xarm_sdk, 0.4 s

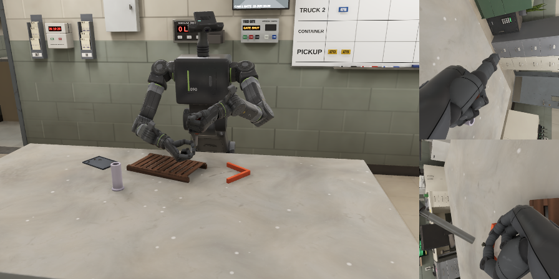R 566 65 125, -14 98 13, 73 19 -65, 0, tips 18 39 107, 19 51 108, 6 45 63, -10 43 56, -22 42 51. L 712 39 299, 20 -97 16, -81 -7 59, 0, tips 68 -94 80, 22 -40 71, 5 -34 63, -12 -32 62, -28 -42 72. Base. Camera 1930 341 618, -94 -15 -31, -16 99 -1
right.set_servo_cartesian([565.6, 64.8, 125.2, -78.9, -48.5, 0.1])
right.set_gripper_position(0)
right.move_thumb(17.7, 38.7, 106.7)
right.move_index(19.2, 50.9, 107.6)
right.move_middle(6.5, 44.5, 63.0)
right.move_ring(-9.8, 43.1, 55.9)
right.move_little(-22.0, 41.7, 50.8)
left.set_servo_cartesian([711.8, 39.0, 298.9, 74.5, -52.5, 24.0])
left.set_gripper_position(0)
left.move_thumb(67.8, -94.1, 79.7)
left.move_index(21.7, -39.8, 71.4)
left.move_middle(5.1, -33.8, 63.3)
left.move_ring(-11.6, -32.0, 61.6)
left.move_little(-28.3, -42.2, 72.0)
base.move(0.0, 0.0, 0.0)

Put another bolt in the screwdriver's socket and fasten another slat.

right.set_servo_cartesian([568.1, 68.5, 131.4, -79.5, -52.4, 1.8])
right.move_thumb(18.3, 42.8, 104.6)
right.move_index(20.2, 46.7, 105.0)
right.move_middle(6.4, 44.6, 63.0)
right.move_ring(-9.9, 42.8, 56.3)
right.move_little(-21.7, 41.7, 50.7)
left.set_servo_cartesian([711.7, 39.0, 299.1, 74.9, -52.4, 23.7])
left.move_thumb(64.8, -95.3, 80.1)
left.move_index(22.2, -41.4, 66.1)
left.move_middle(5.2, -37.3, 58.5)
left.move_ring(-11.1, -34.5, 57.8)
left.move_little(-28.5, -42.5, 70.7)
base.move(0.0, 0.2, 0.0)
